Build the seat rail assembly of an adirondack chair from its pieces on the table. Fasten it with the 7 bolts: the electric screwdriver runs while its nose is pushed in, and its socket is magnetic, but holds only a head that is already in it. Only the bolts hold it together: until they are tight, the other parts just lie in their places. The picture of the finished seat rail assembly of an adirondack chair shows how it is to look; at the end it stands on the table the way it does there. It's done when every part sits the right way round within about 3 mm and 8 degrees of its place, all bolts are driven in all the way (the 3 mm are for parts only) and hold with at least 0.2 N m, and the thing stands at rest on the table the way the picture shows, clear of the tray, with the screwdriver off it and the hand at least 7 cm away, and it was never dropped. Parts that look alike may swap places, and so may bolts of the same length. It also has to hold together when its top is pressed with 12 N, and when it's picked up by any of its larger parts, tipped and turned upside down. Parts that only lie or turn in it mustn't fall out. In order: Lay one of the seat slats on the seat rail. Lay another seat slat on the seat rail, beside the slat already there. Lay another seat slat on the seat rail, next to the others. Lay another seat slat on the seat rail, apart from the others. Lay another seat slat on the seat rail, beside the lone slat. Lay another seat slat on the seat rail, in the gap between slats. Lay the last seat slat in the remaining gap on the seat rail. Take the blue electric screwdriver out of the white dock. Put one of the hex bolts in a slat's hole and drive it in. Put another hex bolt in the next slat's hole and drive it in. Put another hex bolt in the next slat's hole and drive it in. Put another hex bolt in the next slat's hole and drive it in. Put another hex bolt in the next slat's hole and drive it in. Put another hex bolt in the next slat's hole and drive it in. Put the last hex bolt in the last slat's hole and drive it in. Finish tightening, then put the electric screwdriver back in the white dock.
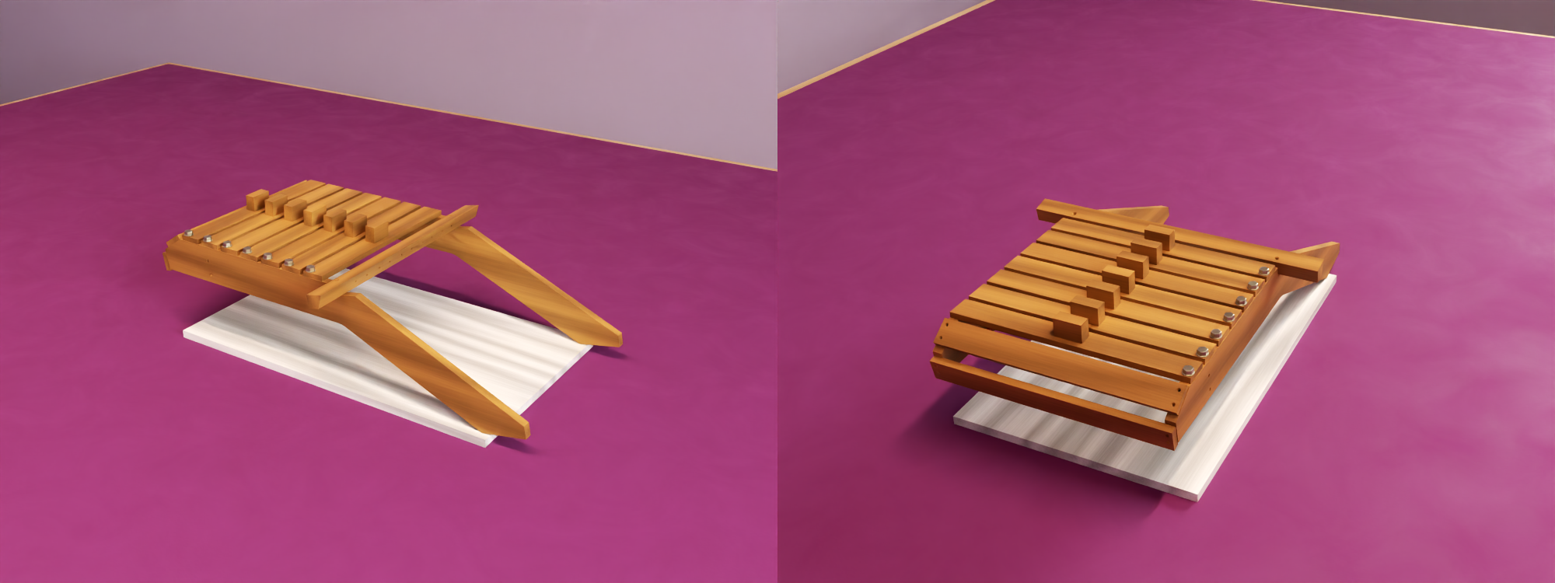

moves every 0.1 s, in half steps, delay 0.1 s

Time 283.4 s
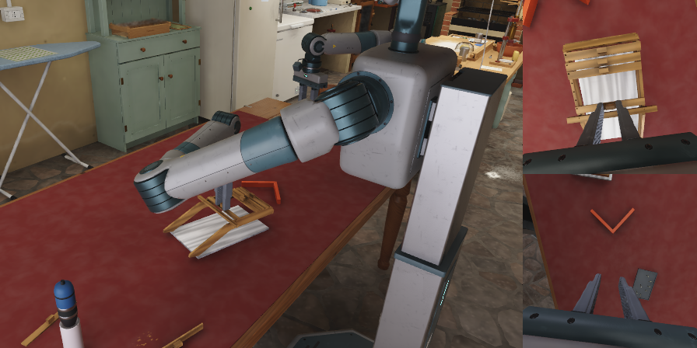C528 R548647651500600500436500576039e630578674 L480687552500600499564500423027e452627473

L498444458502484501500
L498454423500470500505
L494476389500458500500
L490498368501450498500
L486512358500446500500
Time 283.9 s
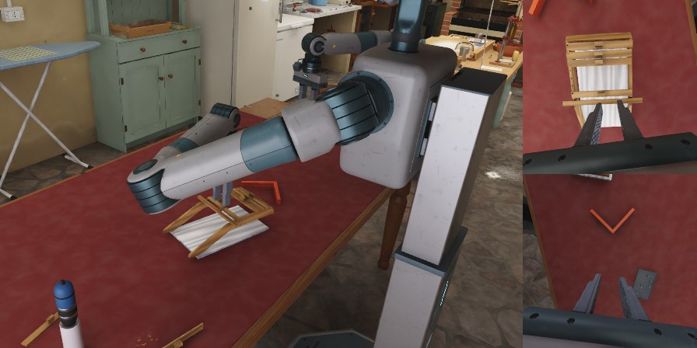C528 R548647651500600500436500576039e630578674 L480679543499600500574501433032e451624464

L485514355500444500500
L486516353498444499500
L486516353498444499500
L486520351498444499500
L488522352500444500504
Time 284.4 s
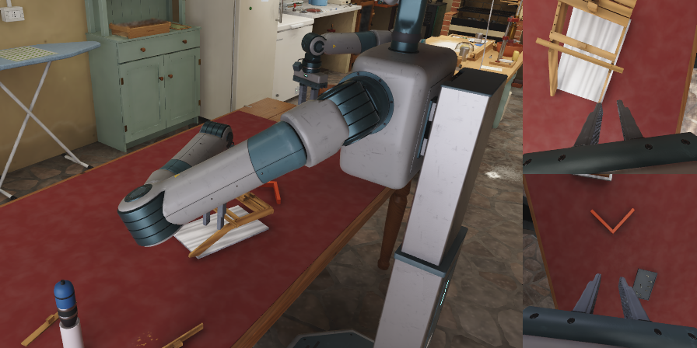C528 R548647651500600500436500576039e630578674 L477682513499600500594501466032e456621431

L490522353500444500500
L491520355500444500500
L490518359498444499500
L490516359498444499500
L488516358500444500500
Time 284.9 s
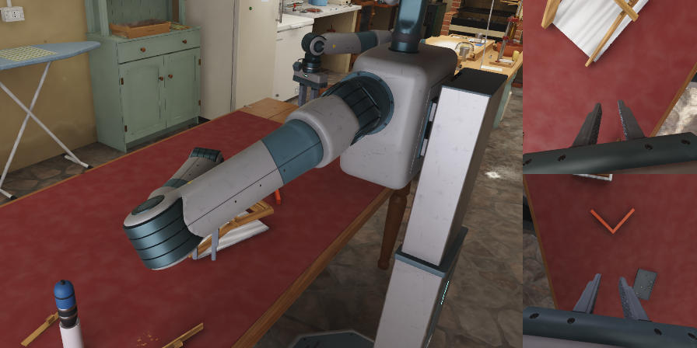C528 R548647651500600500436500576039e630578674 L474687484500600500600500506036e469606400

L486516358500444500500
L486514358500444500500
L485512359500444500504
L484516361500446500500
L484522368500448500500
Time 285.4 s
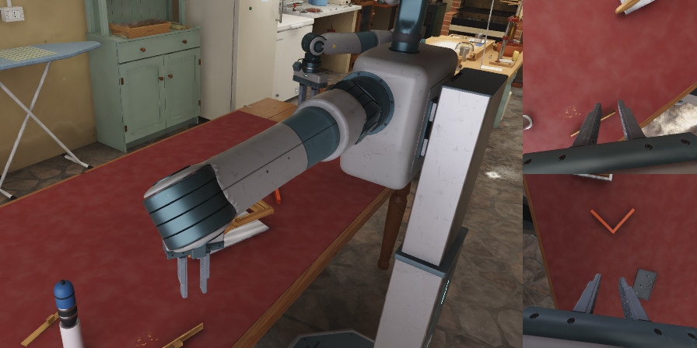C528 R548647650500600500436500576039e630578674 L471690455500600500590500544039e483581382

L487536382500454500500
L492544406499464502500
L497552436499476502500
L502546464497486501503
L502532484498494499500
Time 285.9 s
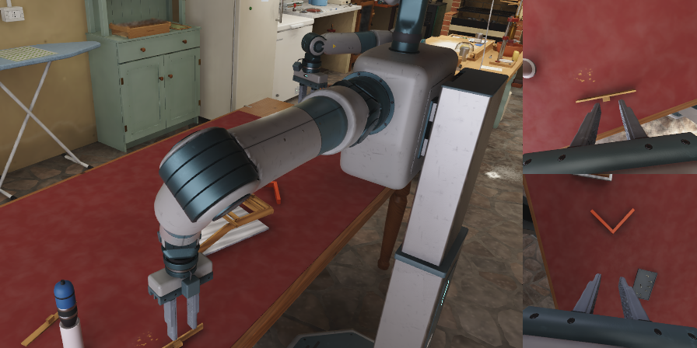C528 R548647651500600500436500576039e630578674 L469698433500600500572500569040e489568378

L502514494500498500495
L503504499500500500500
hold
hold
hold
hold
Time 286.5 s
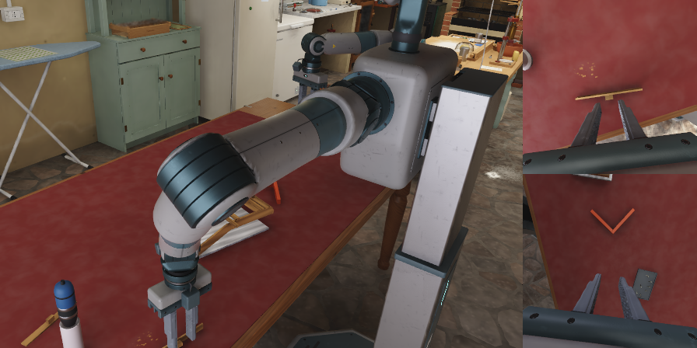C528 R548647650500600500436500576039e630578674 L469702431500600500571500571038e488571378

hold
L503498499
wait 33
L500502500
L497512503
L493522506
L490524509
L488520512
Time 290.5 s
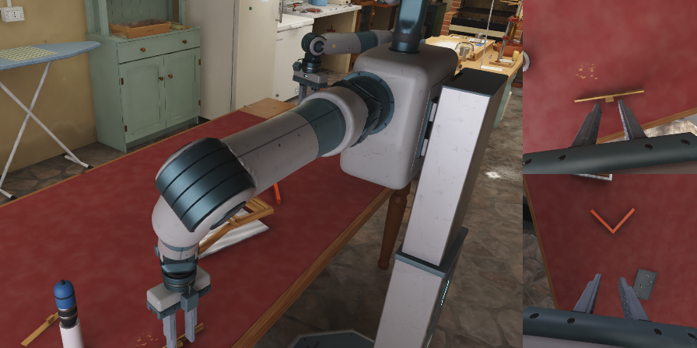C528 R548647651500600500436500576039e630578674 L468704431500600500571500571038e487572379

L488512514
L488504514
L485500515
L484500517
L484502517
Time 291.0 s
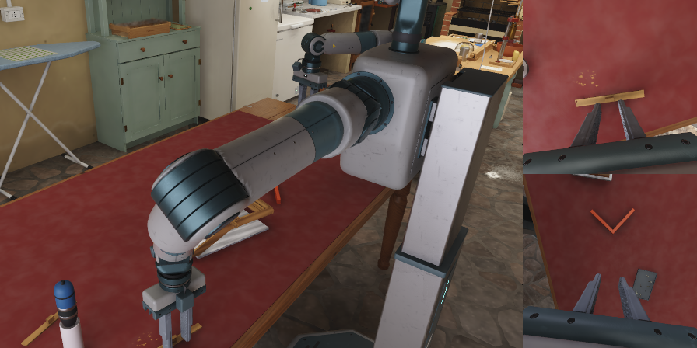C528 R548647651500600500436500576039e630578674 L465706434500600500571500571038e486577380

L486500514
hold
L497498503
hold
hold
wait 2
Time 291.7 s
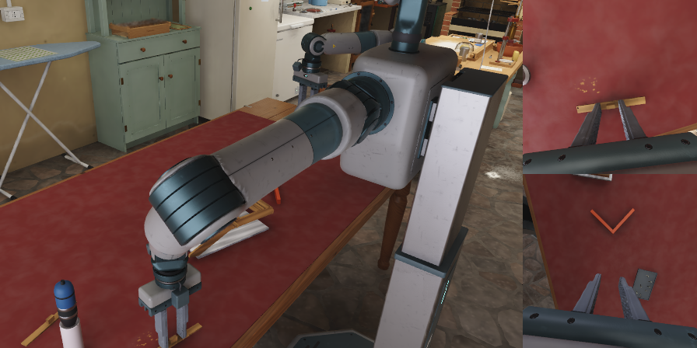C528 R548647651500600500436500576039e630578674 L463707436500600500571500571038e485579381

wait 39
L502500501
hold
L504502502500498500500
hold
L504500500500498500473
hold
hold
hold
hold
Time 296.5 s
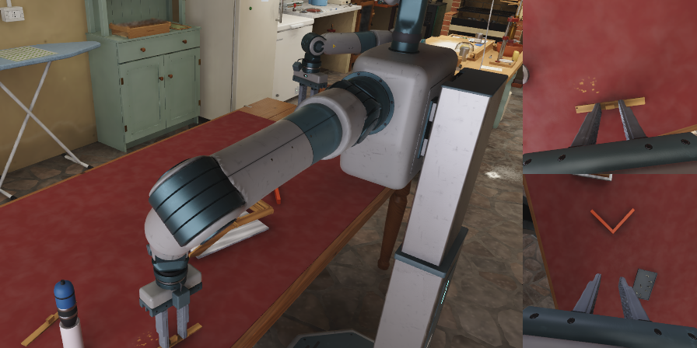C528 R548647651500600500436500576039e630578674 L463707437500600500570500572038e484580381

hold
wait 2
L502498501502500501493
L502498501502500501504
L502496501
L506476502499502502500
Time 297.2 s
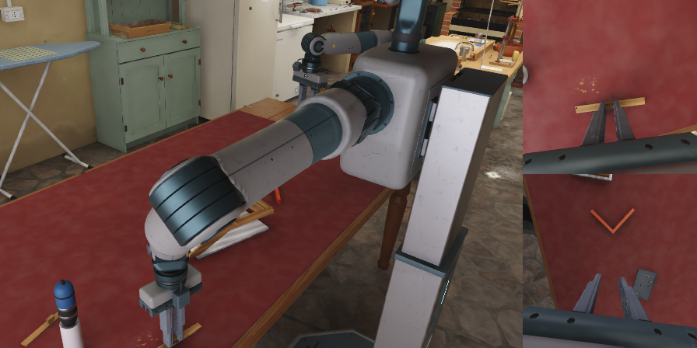C528 R548647651500600500436500576039e630578674 L463707437500600500570500572017e485580381

L507454509499506502500
L511432535500516500500
L518424566500528500500
L523434601500540500500
L526450624500548500500
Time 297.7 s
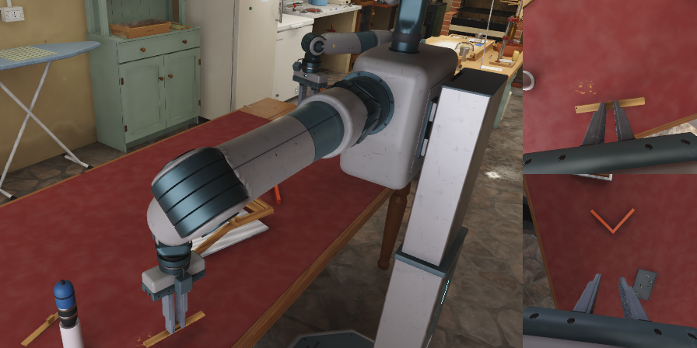C528 R548647650500600500436500576039e630578674 L465698441500600500575500566017e485576380

L529464633500554500500
L530472636500554500500e442606560
L529476633500556500500
L527476633500556500500
L529478633500556500500
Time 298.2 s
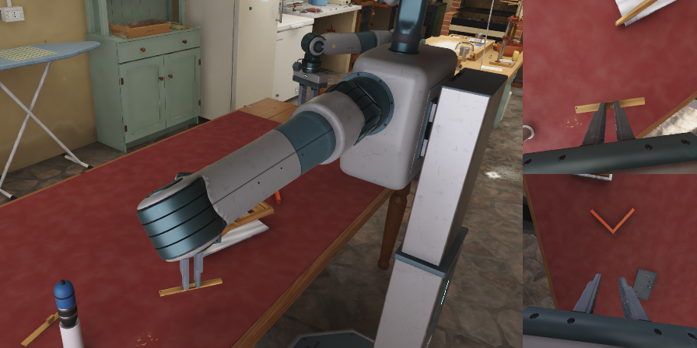C528 R548647651500600500436500576039e630578674 L470690468499600500593500536017e477593388

L528482635500556500500
L525482636500554500500
L522480635500554500500
L520478634500554500500
L521476637500556500500
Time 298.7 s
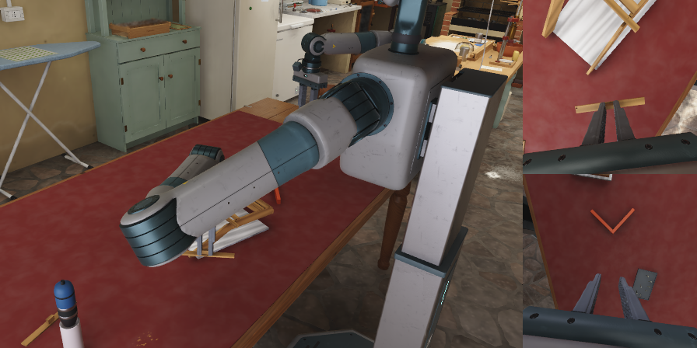C528 R548647651500600500436500576039e630578674 L475687495500600500600500497017e463613412

L523478637500556500500
L526480639502556501500
L530480636502554501500
L530480634502554501500
L528480631502554501500
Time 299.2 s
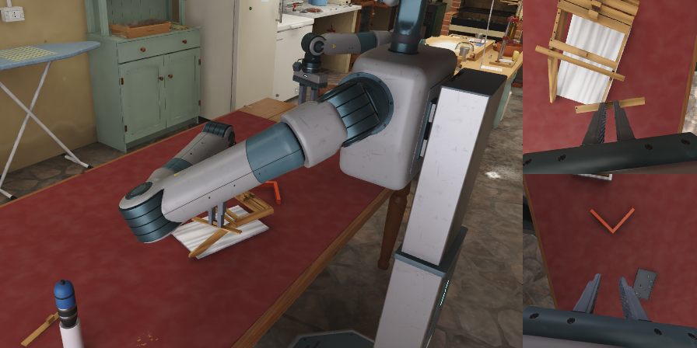C528 R548647651500600500436500576039e630578674 L479683524500600500591500458017e454624443

L525482627502552501500
L521490615502548501500
L517504600502542501500
L512518570502530501500
L508528542502518501500
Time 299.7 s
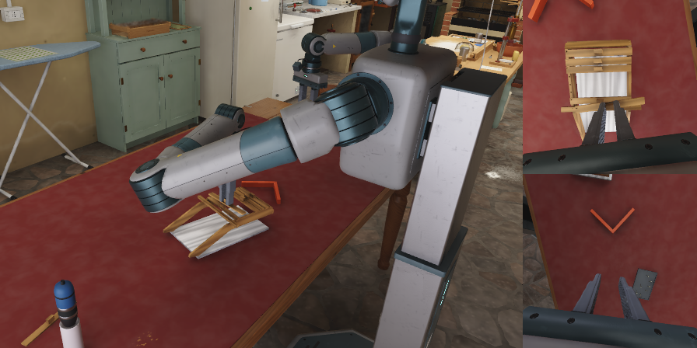C528 R548647651500600500436500576039e630578674 L484680549500600500571500429017e451625472

L506524518
hold
hold
hold
hold
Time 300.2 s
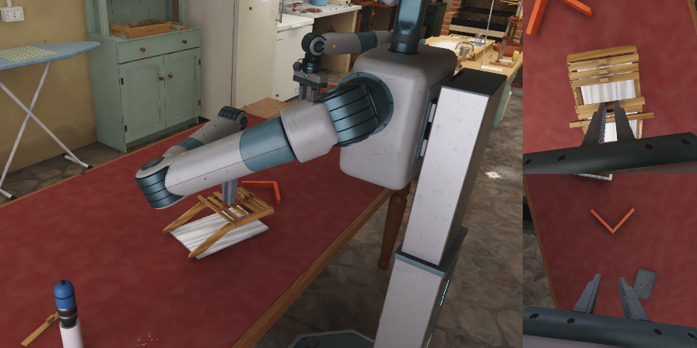C528 R548647651500600500436500576039e630578674 L485684555500600500565501424017e452627477

L501498498
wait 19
L501498498500502500500
hold
hold
hold
hold
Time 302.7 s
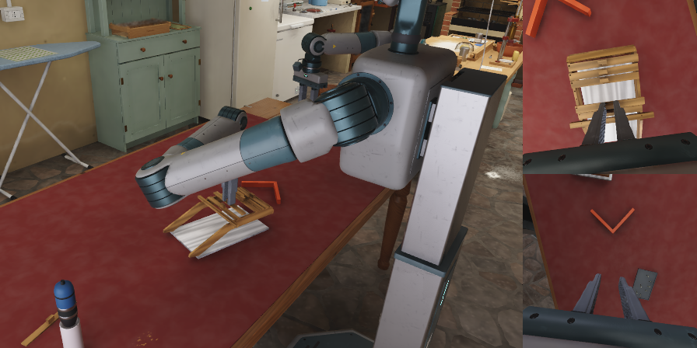C528 R548647651500600500436500576039e630578674 L485684555500600500564500423017e452627477

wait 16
L499502497
L496510498
L494514500
L494516500
L496510498
L499506497
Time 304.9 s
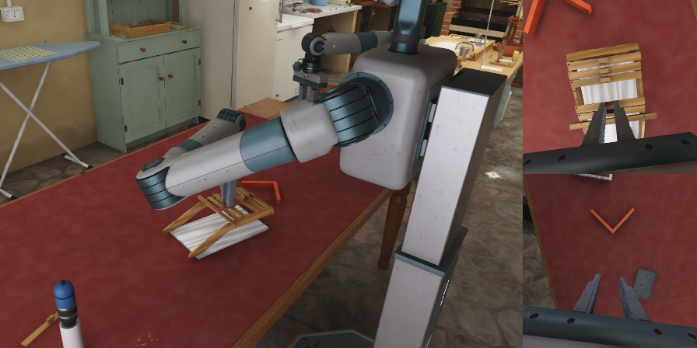C528 R548647651500600500436500576039e630578674 L484687555500600500564500423017e453627477

hold
hold
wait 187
L501498498500500500514
L501498498500500500510
L501492498
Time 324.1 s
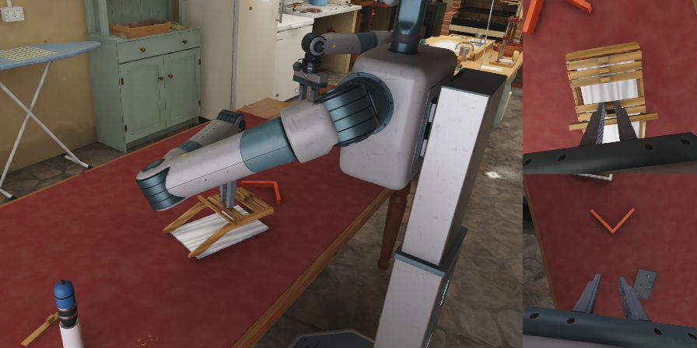C528 R548647651500600500436500576039e630578674 L484687555500600500564500423030e453628476

L501472498
L497452492500496500500
L480440470500486500500
L458446445500472500500
L436468419500458500505
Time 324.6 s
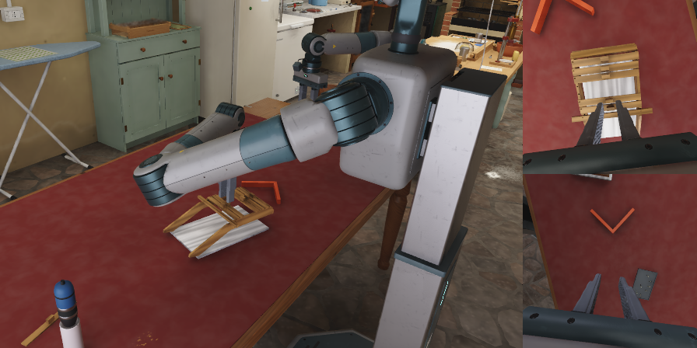C528 R548647651500600500436500576039e630578674 L482680553500600500567500426027e451625476

L421492404498450499500
L414508395498444499500
L409514390500442500500
L408516388500442500500e514472367
L408516388500442500500
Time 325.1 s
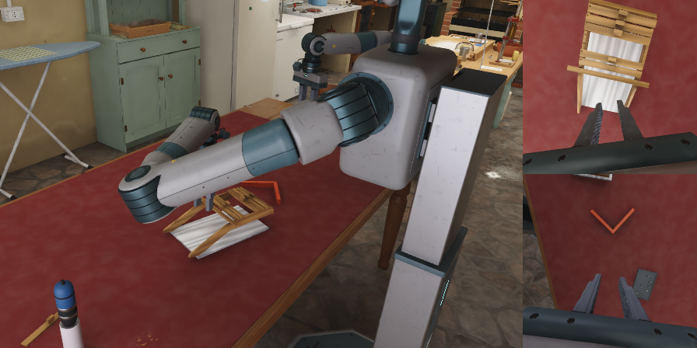C528 R548647651500600500436500576039e630578674 L466679534500600500589500455032e450621454

L408514388500442500500
L409512392500442500500
L409512392499442502500
L408512394499442502504
L409514390499442502500
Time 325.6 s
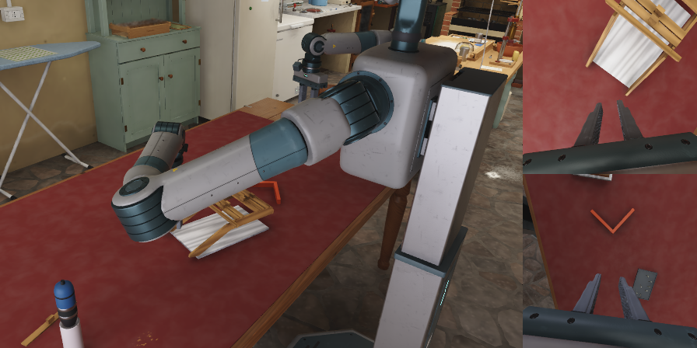C528 R548647651500600500436500576039e630578674 L447682512500600500600500495034e455615429

L408514388500442500500
L406514387500442500500
L405516391499442502500
L405516391499442502500
L405514391499442502500
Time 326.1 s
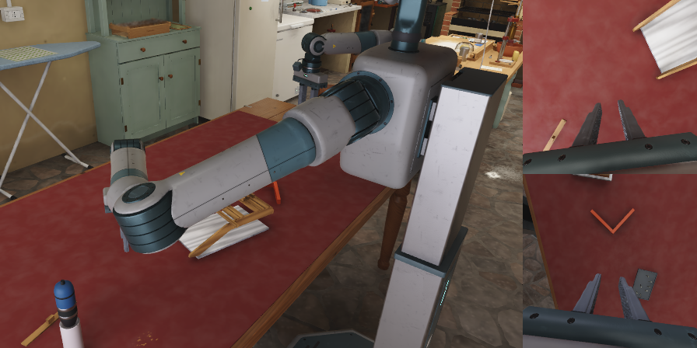C528 R548647651500600500436500576039e630578674 L427686489501600500593499536036e460608413

L405512391499442502500
L406512389499442502500
L405514391499442502500e506486485
L407516391499442502504
L410518395499442502500
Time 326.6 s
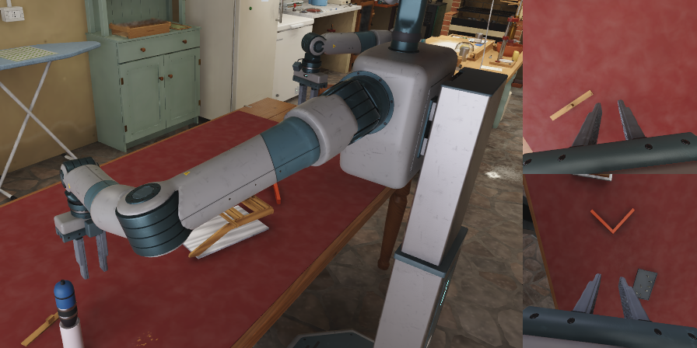C528 R548647651500600500436500576039e630578674 L408689467501600500571499570036e464605406

L417524402499446502500
L428534413499452502500
L442546432499462502500
L462554456499474502500
L480550476
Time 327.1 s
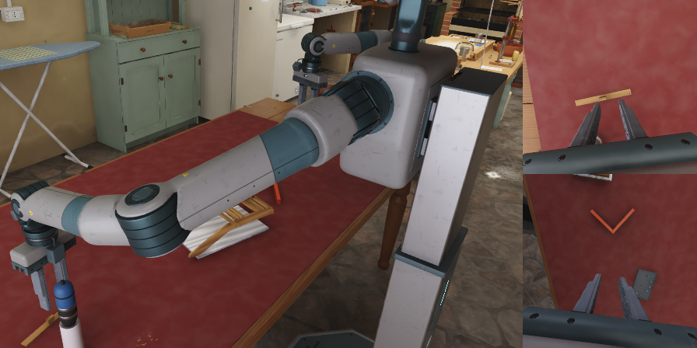C528 R548647650500600500436500576039e630578674 L392696449501600501543499590040e463606408

L493534491499494502503
hold
L501504498499498502495
hold
hold
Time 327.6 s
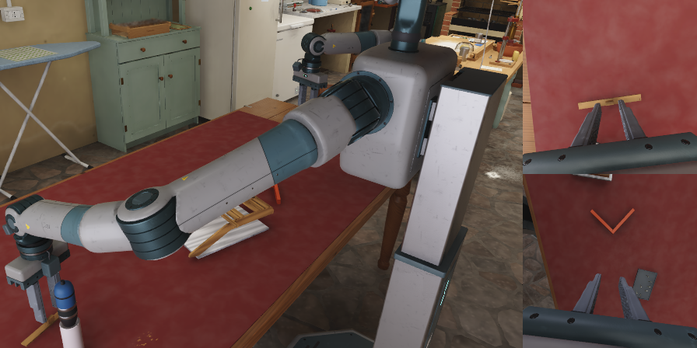C528 R548647650500600500436500576039e630578674 L390702447500600500538500592038e463610411

hold
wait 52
L502508501
L499518502
L497526501
L498526499
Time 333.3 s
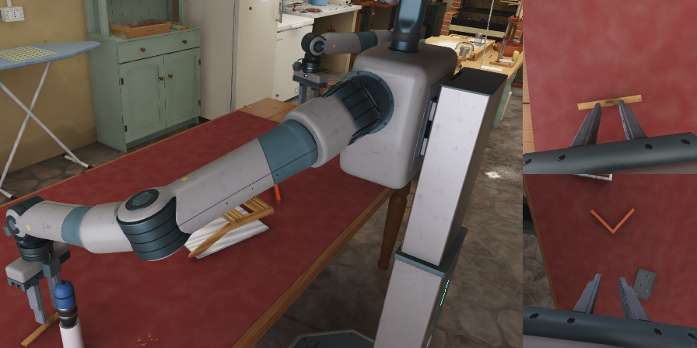C528 R548647650500600500436500576039e630578674 L390703447500600500538500592038e463610411

L499518497
L501508498499500502473
hold
hold
hold
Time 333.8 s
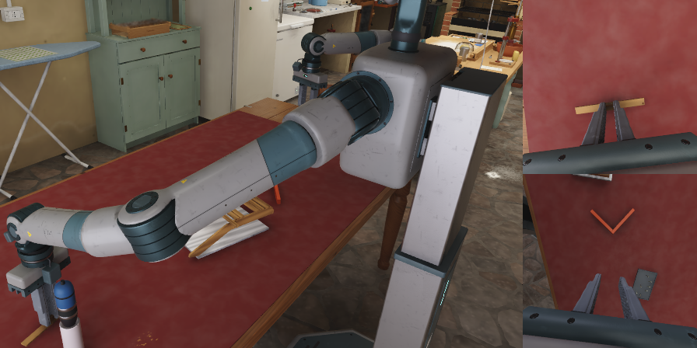C528 R548647650500600500436500576039e630578674 L389707447500600500538500592017e462612413

L503496499
L506478502500500500493
L512458507500498500504
L528436531500492500500
L550426558500484500500e503466477
L572432582500478500500
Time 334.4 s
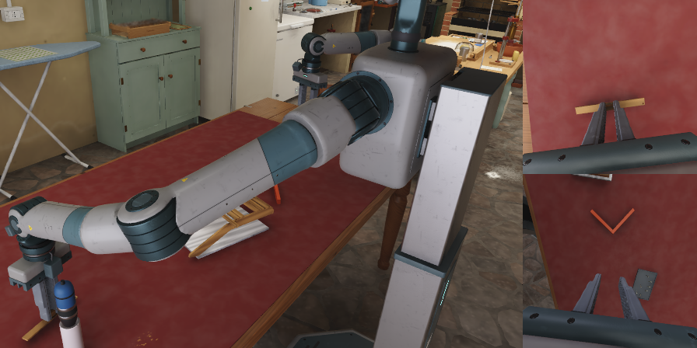C528 R548647650500600500436500576039e630578674 L391702449500600500537500593017e463610410

L589444594501474498500
L596458601501472498500
L597468604501470498500
L599478606501470498500
L599484606501470498500
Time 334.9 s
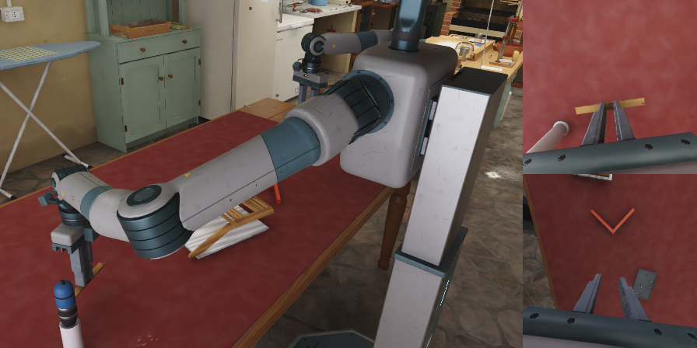C528 R548647651500600500436500576039e630577674 L407691467499600499520501598017e464606406

L599486605501470498500e485524531
L597484606501470498500
L597480610501470498500
L596476612501470498500
L595476609501470498500
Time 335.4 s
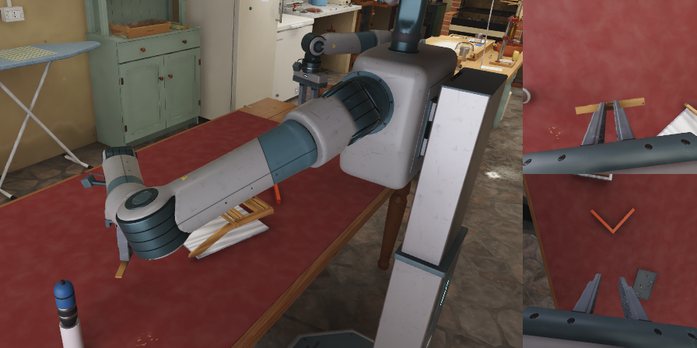C528 R548647651500600500436500576039e630578674 L426688489499600499499501600017e462611412

L597476606501470498500
L599478605500470500500
L603480606500470500500e479546591
L602482608500470500500
L599482606500470500500
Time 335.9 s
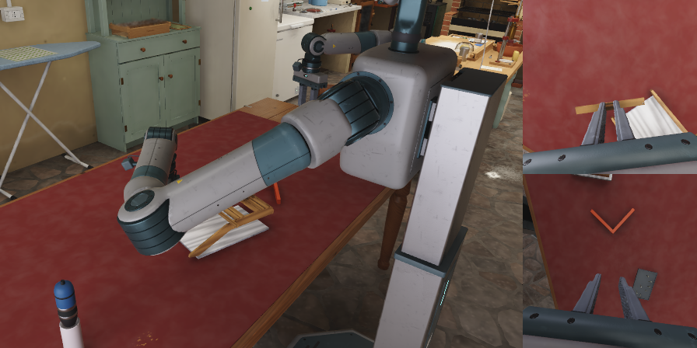C528 R548647651500600500436500576039e630578674 L446684511499600499477500597017e458620428

L597482604501470498500e483538612
L596480603503470499500e480520615
L595482605503470499500e473498621
L595486605500470500500
L595486605500470500500e487500635
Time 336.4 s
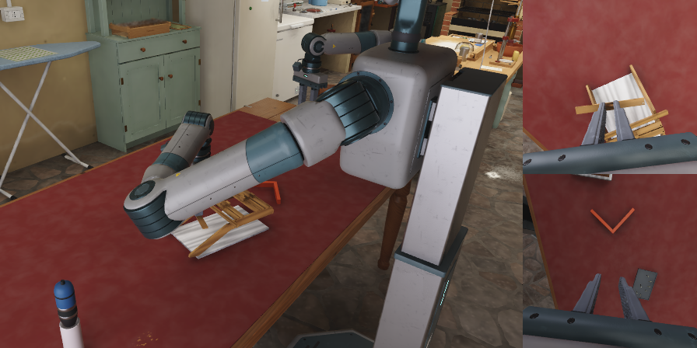C528 R548647651500600500436500576039e630578674 L466680533499600500457500590017e454626450

L594486602500470500500e494498634
L584494594501474498500
L574508581501476498500
L554524557503482499500
L535532536
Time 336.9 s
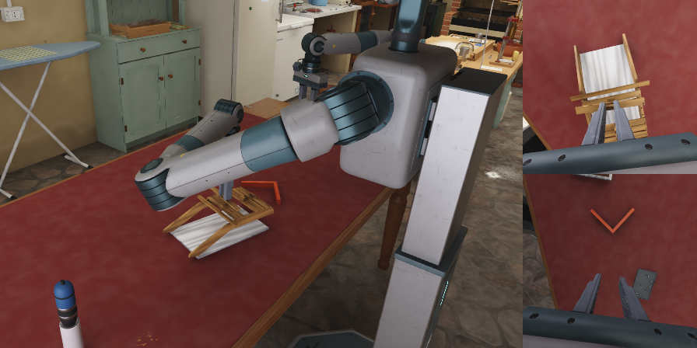C528 R548647651500600500436500576039e630578674 L484679554500600499440500580017e453627477

L517526516
L508516506
hold
L501500498500500500500
hold
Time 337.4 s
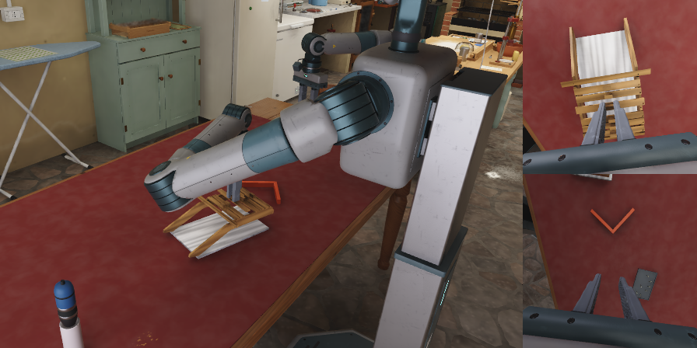C528 R548647651500600500435500576039e630578674 L488684559500600500436499577017e456632482

hold
hold
L501498498
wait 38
L499500497
L500508496
L498516495500498500500
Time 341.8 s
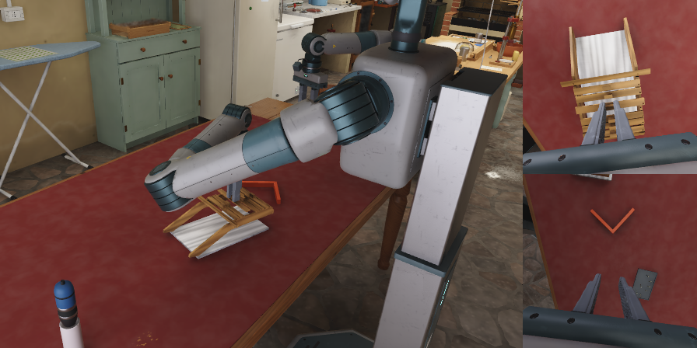C528 R548647651500600500436500576039e630578674 L488684559500600500436500577017e456632482

L498520495
L498516495
L499510497e499498497
L499504497
hold
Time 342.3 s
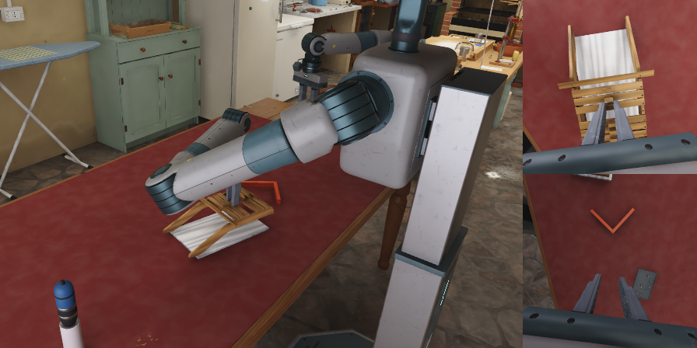C528 R548647651500600500436500576039e630578674 L488687559500600500435500576017e457633481

hold
hold
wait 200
R503498499 L501498498500500500514
R515506506500496500500 L502500496500500500510
R531516515500492500500 L502498496
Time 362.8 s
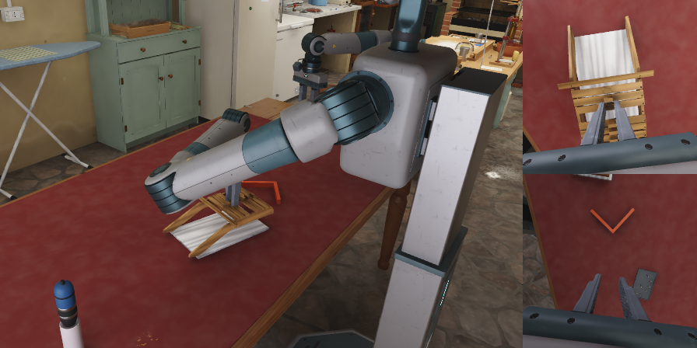C528 R548647651500600500436500576039e630578674 L487687559500600500435500576031e456632481

R557530530500486500500 L503482499
R581544540500480500500 L503460499
R600552551500476500500 L495432487
R610556553500474500500 L484412465e467446482
R614558554502474501500 L462414434500500500505
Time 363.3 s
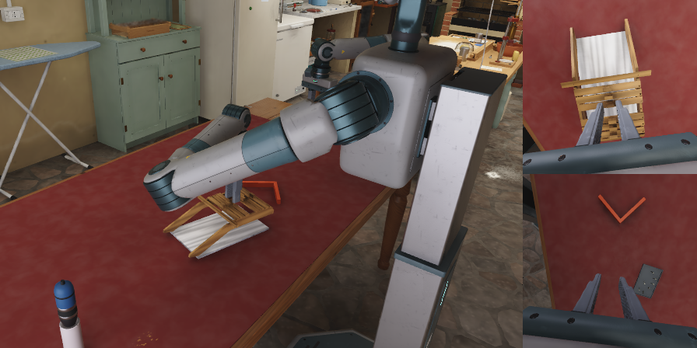C528 R560654657500600499428501569039e643579671 L488682559500600500435500576027e455630481

R612558553502474501500 L445428410500500500504e460434409
R612560553503474499500 L434446394
R609560555501474498500 L430458388
R612560558501474498500 L426462387
R615560561500474500500 L420462386500500500503
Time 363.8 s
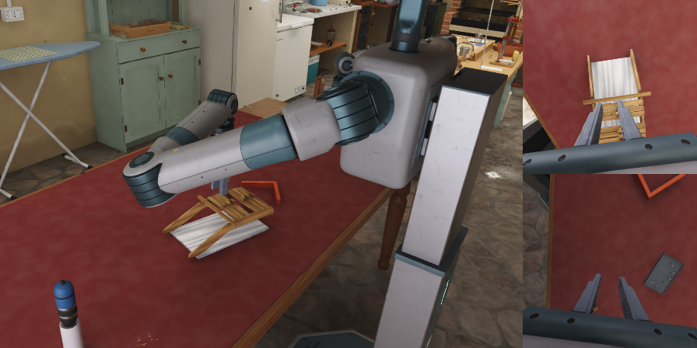C528 R582667669500600500416500555039e665579662 L477668542499600500435499576031e448618463

R617556562502474501500 L419462384
R617554562502474501500 L419462382500500500503
R613554561502474501500e544492467 L421462382
R609558561503474499503 L421460384e524438380
R606562557503474499500 L420458386
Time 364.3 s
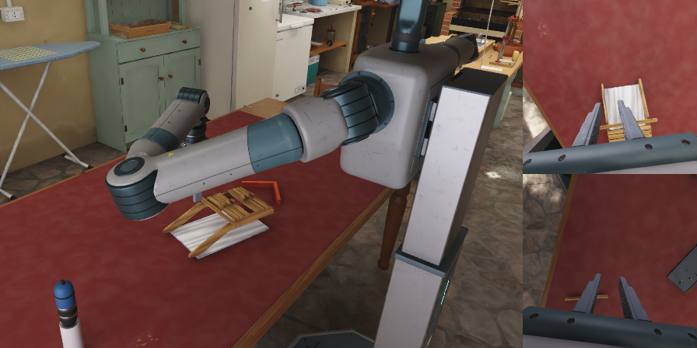C528 R606679682500600499408500538039e678576654 L461661519500600501436499577035e450608435

R601564553503476499496 L421458384497500501503
R588568548502478501500 L424462381
R574570542500482500500 L427464380
R550568530500488500500 L426466382
R531562519 L428468387
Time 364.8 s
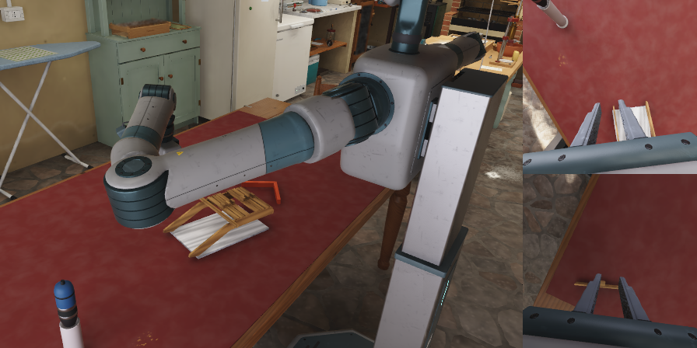C528 R625693693500600499403500522038e680575652 L444653495499600500436500577038e457596412

R516542509503496499500 L438474405
L453478426500500500504
R504506502 L472486453
L487492475499500502497
hold
